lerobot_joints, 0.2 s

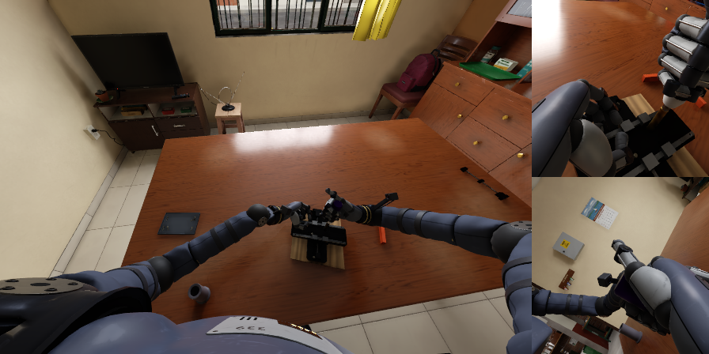R joints 67 42 -121 72 23 84 132, 398 -127 208, -75 62 24, 65 76 6, 0, tips 63 98 77, 21 33 76, 5 31 69, -11 29 64, -27 37 70. L joints 17 17 -49 95 44 -35 41, 445 -102 71, -21 -76 -61, -97 26 1, 3, tips 18 -34 106, 18 -60 108, 7 -44 74, -10 -40 66, -21 -39 60. Torso joints 745. Base. Head 9 50. Camera 126 13 692, 63 10 -77, 16 -99 0
{"right_j1.pos": 67.1, "right_j2.pos": 42.0, "right_j3.pos": -121.2, "right_j4.pos": 72.3, "right_j5.pos": 23.0, "right_j6.pos": 84.2, "right_j7.pos": 132.5, "right_grip.pos": 0, "right_thumb_x.pos": 63.5, "right_thumb_y.pos": 98.1, "right_thumb_z.pos": 77.2, "right_index_x.pos": 21.2, "right_index_y.pos": 33.4, "right_index_z.pos": 76.1, "right_middle_x.pos": 5.1, "right_middle_y.pos": 30.9, "right_middle_z.pos": 69.4, "right_ring_x.pos": -11.1, "right_ring_y.pos": 29.2, "right_ring_z.pos": 64.1, "right_little_x.pos": -27.4, "right_little_y.pos": 36.9, "right_little_z.pos": 70.0, "left_j1.pos": 16.6, "left_j2.pos": 17.0, "left_j3.pos": -49.0, "left_j4.pos": 94.6, "left_j5.pos": 44.2, "left_j6.pos": -35.0, "left_j7.pos": 41.3, "left_grip.pos": 3, "left_thumb_x.pos": 17.6, "left_thumb_y.pos": -33.9, "left_thumb_z.pos": 106.3, "left_index_x.pos": 18.4, "left_index_y.pos": -60.3, "left_index_z.pos": 107.8, "left_middle_x.pos": 6.6, "left_middle_y.pos": -43.6, "left_middle_z.pos": 74.1, "left_ring_x.pos": -9.7, "left_ring_y.pos": -40.2, "left_ring_z.pos": 66.3, "left_little_x.pos": -21.1, "left_little_y.pos": -39.4, "left_little_z.pos": 59.9, "t1.pos": 744.7, "forward.pos": 0.0, "left.pos": 0.0, "turn_left.pos": 0.0, "pan.pos": 9.3, "tilt.pos": 50.0}

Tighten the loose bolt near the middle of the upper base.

{"right_j1.pos": 66.7, "right_j2.pos": 41.7, "right_j3.pos": -121.3, "right_j4.pos": 71.8, "right_j5.pos": 23.0, "right_j6.pos": 84.4, "right_j7.pos": 132.5, "right_grip.pos": 0, "right_thumb_x.pos": 64.4, "right_thumb_y.pos": 95.4, "right_thumb_z.pos": 79.4, "right_index_x.pos": 21.9, "right_index_y.pos": 34.0, "right_index_z.pos": 70.8, "right_middle_x.pos": 5.0, "right_middle_y.pos": 33.6, "right_middle_z.pos": 63.6, "right_ring_x.pos": -11.2, "right_ring_y.pos": 31.3, "right_ring_z.pos": 59.4, "right_little_x.pos": -27.5, "right_little_y.pos": 37.2, "right_little_z.pos": 67.1, "left_j1.pos": 16.7, "left_j2.pos": 17.0, "left_j3.pos": -49.0, "left_j4.pos": 94.5, "left_j5.pos": 44.2, "left_j6.pos": -35.0, "left_j7.pos": 41.3, "left_grip.pos": 3, "left_thumb_x.pos": 17.6, "left_thumb_y.pos": -34.3, "left_thumb_z.pos": 106.7, "left_index_x.pos": 18.3, "left_index_y.pos": -59.7, "left_index_z.pos": 107.8, "left_middle_x.pos": 6.6, "left_middle_y.pos": -43.6, "left_middle_z.pos": 74.2, "left_ring_x.pos": -9.7, "left_ring_y.pos": -40.7, "left_ring_z.pos": 66.1, "left_little_x.pos": -21.2, "left_little_y.pos": -39.3, "left_little_z.pos": 59.3, "t1.pos": 744.6, "forward.pos": 0.0, "left.pos": 0.0, "turn_left.pos": 0.0, "pan.pos": 9.2, "tilt.pos": 50.0}
